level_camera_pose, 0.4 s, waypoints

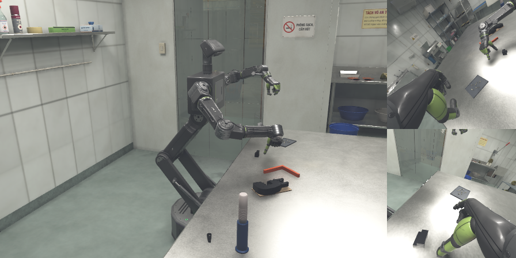R 439 699 1830, -23 91 34, 54 -17 83, 72, tips 15 -12 123, 15 105 124, 6 44 75, -10 40 66, -21 39 60. L 545 463 2224, 10 98 -18, -47 21 86, 16, tips 17 -25 106, 17 -69 107, 6 -43 74, -10 -40 66, -21 -39 59. Base. Camera 749, -1 30 95, 100 2 0
R610675708477591534554483583072t500500500i500500500m500500500r500500500l500500500 L636616806510598482453521586016t500500500i500500500m500500500r500500500l500500500 B500500500

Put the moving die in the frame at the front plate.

R603668701449582525544499590072i500500501l501500500 L636616806510598481453521586016m501500500
